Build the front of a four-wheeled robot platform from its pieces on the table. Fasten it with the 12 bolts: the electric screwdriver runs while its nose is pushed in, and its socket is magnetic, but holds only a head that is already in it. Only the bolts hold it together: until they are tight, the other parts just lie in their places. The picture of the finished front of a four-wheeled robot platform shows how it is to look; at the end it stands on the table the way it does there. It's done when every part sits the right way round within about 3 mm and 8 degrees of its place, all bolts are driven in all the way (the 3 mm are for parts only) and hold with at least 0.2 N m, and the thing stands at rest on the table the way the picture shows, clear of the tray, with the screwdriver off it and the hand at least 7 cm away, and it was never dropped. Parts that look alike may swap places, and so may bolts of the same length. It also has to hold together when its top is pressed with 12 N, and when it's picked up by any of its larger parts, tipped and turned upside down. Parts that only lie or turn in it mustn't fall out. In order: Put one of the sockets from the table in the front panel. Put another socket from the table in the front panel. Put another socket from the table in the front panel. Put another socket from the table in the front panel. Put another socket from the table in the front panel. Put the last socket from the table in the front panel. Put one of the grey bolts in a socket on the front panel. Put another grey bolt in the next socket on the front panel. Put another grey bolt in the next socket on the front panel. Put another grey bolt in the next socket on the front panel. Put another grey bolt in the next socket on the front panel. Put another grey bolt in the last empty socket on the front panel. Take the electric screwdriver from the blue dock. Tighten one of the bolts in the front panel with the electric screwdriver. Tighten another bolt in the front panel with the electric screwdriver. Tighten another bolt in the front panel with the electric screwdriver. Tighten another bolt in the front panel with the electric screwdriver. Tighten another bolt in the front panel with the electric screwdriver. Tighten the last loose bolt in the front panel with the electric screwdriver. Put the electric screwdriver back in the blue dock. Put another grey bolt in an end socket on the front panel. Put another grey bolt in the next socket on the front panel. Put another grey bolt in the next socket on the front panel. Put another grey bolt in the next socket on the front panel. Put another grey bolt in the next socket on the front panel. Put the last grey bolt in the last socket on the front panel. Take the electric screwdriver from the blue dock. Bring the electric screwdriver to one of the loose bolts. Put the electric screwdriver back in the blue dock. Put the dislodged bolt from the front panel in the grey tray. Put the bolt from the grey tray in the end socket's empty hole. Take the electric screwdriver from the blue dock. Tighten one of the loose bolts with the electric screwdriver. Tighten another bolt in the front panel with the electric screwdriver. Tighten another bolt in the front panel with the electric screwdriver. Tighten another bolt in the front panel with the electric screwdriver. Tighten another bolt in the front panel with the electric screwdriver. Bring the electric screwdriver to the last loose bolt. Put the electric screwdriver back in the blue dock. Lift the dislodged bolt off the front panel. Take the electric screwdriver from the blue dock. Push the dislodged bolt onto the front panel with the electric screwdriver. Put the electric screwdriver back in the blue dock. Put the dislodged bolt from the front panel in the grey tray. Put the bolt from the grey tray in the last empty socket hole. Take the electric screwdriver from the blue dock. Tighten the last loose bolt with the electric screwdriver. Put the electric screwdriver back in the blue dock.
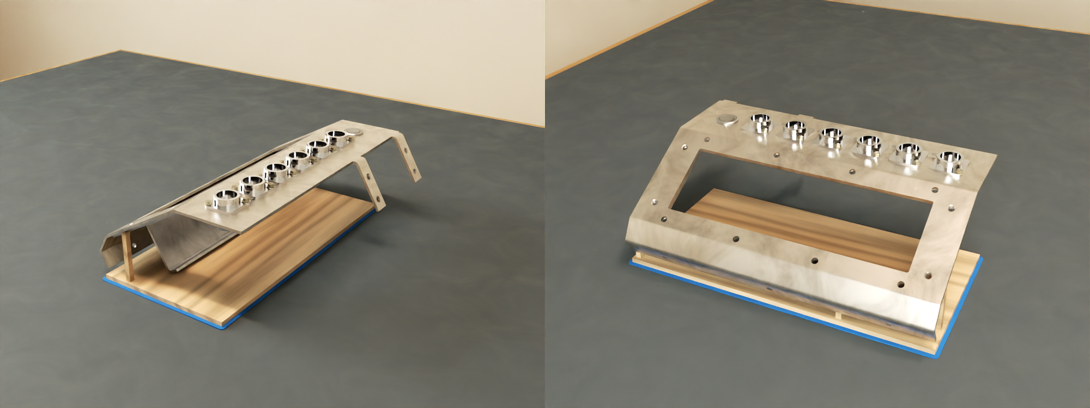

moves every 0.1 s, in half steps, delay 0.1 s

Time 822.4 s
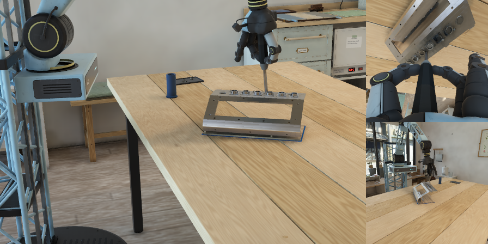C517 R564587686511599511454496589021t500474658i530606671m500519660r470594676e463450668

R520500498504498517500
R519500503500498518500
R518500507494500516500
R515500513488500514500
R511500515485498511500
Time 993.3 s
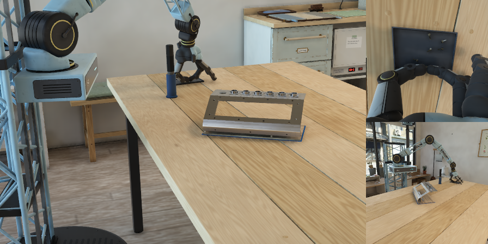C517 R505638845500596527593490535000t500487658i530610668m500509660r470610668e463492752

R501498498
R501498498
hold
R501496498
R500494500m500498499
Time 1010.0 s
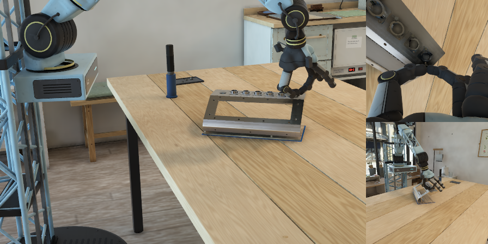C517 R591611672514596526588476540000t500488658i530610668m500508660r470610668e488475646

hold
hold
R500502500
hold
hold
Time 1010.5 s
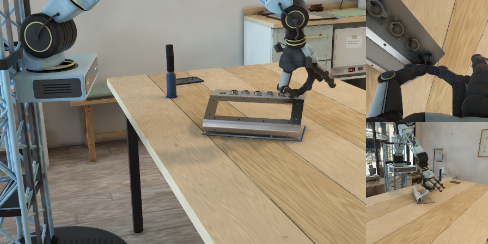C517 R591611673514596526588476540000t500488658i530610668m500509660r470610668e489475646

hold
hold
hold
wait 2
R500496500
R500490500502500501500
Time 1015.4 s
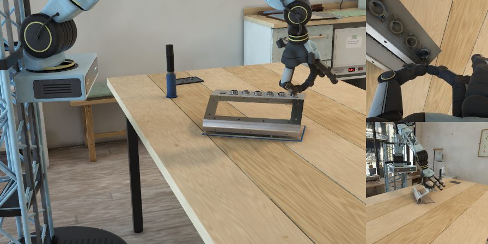C517 R592608672514595527588476541000t500488658i530610668m500508660r470610668e488475645

R493508502
R493510502
R495510503
R496508502
R499506502
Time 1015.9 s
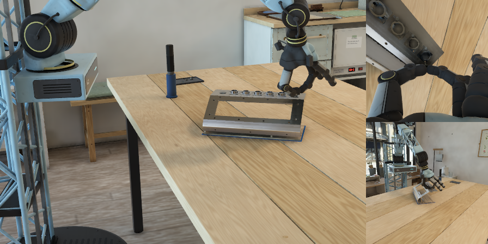C517 R591610672514595527588476541000t500488658i530610668m500508660r470610668e488475645

hold
hold
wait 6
R499500502
R499502502
hold
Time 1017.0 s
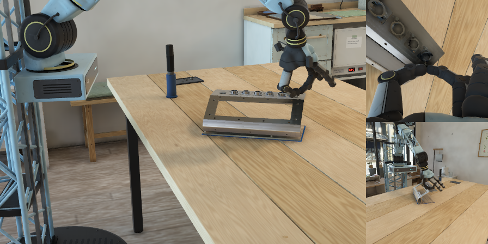C517 R591611672514595527588476541000t500488658i530610668m500508660r470610668e488475645

R500502500
R500504500
R502504501
R502504501
hold
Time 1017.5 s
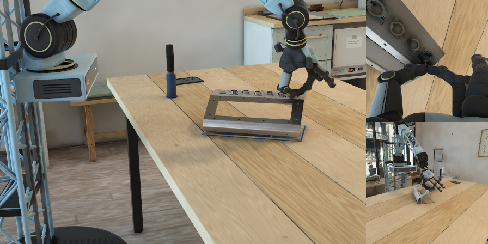C517 R591612673514595527588476541000t500488658i530610668m500508660r470610668e489476645

R499502502
hold
R500500500
hold
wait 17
Rm500497498
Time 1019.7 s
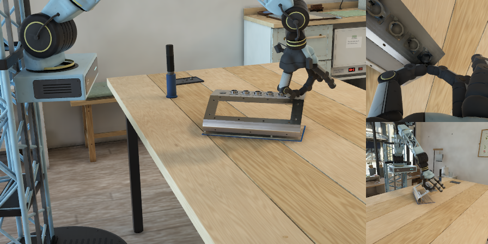C517 R591612673514595527588476541000t500488658i530610668m500508660r470610668e489476645

hold
hold
hold
hold
hold
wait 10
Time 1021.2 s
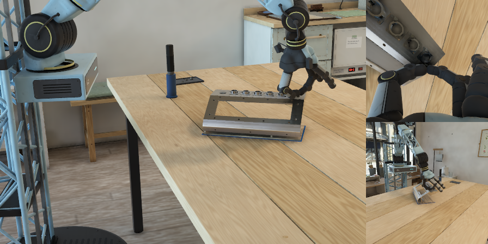C517 R591612673514595527588476541000t500488658i530610668m500508660r470610668e489476645

hold
hold
hold
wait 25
R500502500
hold
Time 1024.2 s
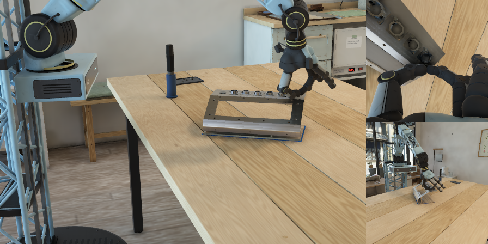C517 R591612673514595527588476541000t500488658i530610668m500508660r470610668e489476645

Rm500498499
Rt500501500m500499500
Rt500499500m500501500
Ri500501499r500501499
Rt500496500i500507495m500505500r500507495
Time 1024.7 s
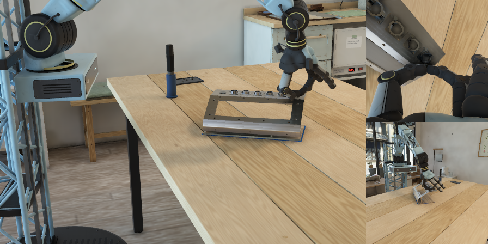C517 R591612673514595527588476541000t500487658i530610668m500509660r470610668e489476645

Rt500497500i500510492r500511492
Rt500498500i500511492r500511492
Ri500508494r500508494
Ri500505496r500505496
R498498499i500502498
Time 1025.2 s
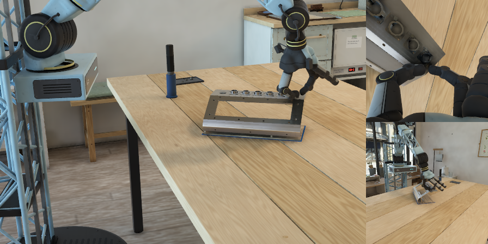C517 R591612673514595527588476541005t500485658i530623659m500513660r470623659e489476645

R498496499
R499492502
R499490502t500498500m500502500
R500486500
R500486497
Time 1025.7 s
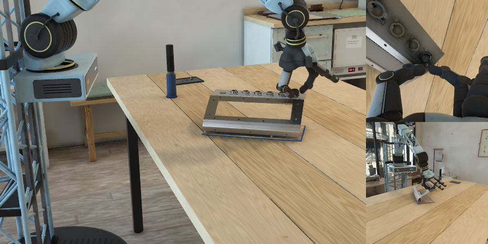C517 R591611673514595527588476541007t500484658i530624657m500514660r470625657e488475645

R500490500
hold
hold
hold
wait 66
R500486500
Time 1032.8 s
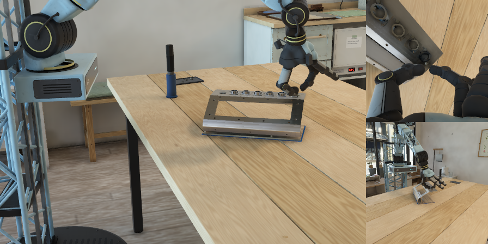C517 R591609673514595527588476541009t500483658i530624657m500515660r470625657e488474645

R500464500
R488456521
R471466557
R459482583499504502500
R451492590499510502500
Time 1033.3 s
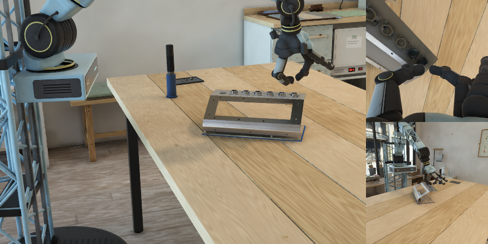C517 R587601681514595527588476540009t500483658i530624657m500515660r470625657e483469648

R448496590497516500500
R448500590496520502500
R449500593495522503500
R450498594495524503500e473474576
R453498594493526502500e474480562
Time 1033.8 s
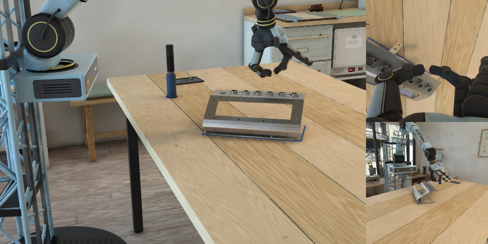C517 R573601705517596521594478525009t500483658i530624657m500515660r470625657e476460666

R454500592493528502500e481486554
R456502591495530503500e483490551
R453502591495532503500e485494552
R454502586493532505500e488498552
R459500583495530506500
